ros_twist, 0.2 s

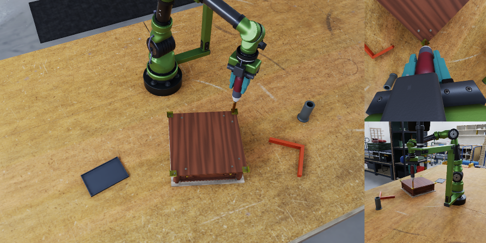R 328 157 236, 7 -9 -99, -83 -55 0, 33. Camera 943 -341 1097, -53 24 -81, 41 91 1

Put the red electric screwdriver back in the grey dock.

twist: {linear: {x: 0.015, y: 0.038, z: 0.007}, angular: {x: -0.24, y: 0.05, z: 0.00}}
gripper: {position: 0.023}
